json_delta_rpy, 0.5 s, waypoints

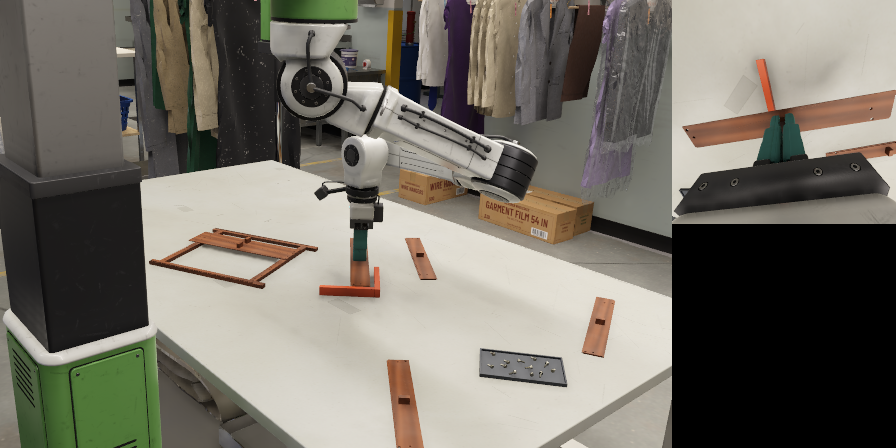R 571 134 88, 0 0 -100, 65 76 -1, 7. Base. Camera -413 -954 644, 61 73 -32, 77 -64 3

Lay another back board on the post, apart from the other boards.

{"arm": {"position": {"x": -108.9, "y": 159.1, "z": -0.4}, "rotation": {"roll": 0.3, "pitch": -0.4, "yaw": 35.3}, "grip": 0.05}, "base": {"forward": 0.1, "left": -0.1, "turn_left": 0.0}}
